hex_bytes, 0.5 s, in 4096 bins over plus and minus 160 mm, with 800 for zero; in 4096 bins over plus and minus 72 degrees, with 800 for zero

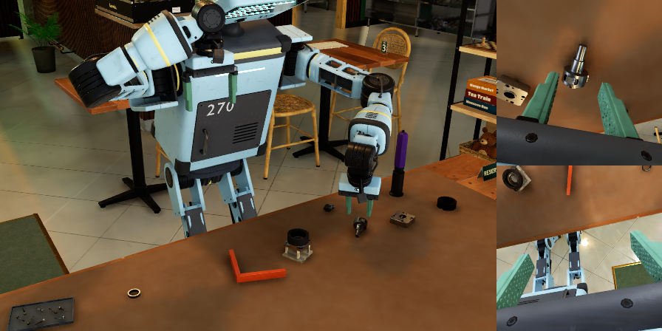R -95 414 1330, 0 100 0, -86 0 -52, 110. L 318 777 1430, 11 95 29, -95 1 32, 46. Camera 870, 0 40 91, 100 1 0

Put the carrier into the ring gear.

80080080080080080000082B7CD92B7FA7F2823959
